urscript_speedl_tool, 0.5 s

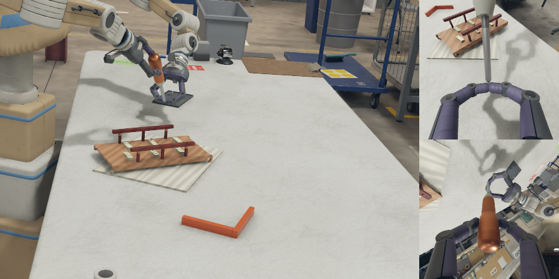R -105 520 1895, 53 56 63, -28 -59 76, 29, tips 0 -24 145, 0 22 145. L -76 670 2009, -19 64 -74, -97 0 25, 0, tips 0 6 129, 0 -6 130. Base. Camera 739, 3 36 93, 100 -9 0

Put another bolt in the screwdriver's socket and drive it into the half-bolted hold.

speedl(in_tool([-0.006, -0.002, 0.003, 0.19, 0.05, 0.41]), a=5) # right
rq_move(227) # right
set_thumb([0.000, 0.000, 0.000]) # right
set_index([0.000, 0.000, 0.000]) # right
speedl(in_tool([0.000, 0.000, 0.000, 0.00, 0.00, 0.00]), a=5) # left
rq_move(254) # left
set_thumb([0.000, 0.000, 0.000]) # left
set_index([0.000, 0.000, 0.000]) # left
set_base([0.000, 0.000, 0.000])
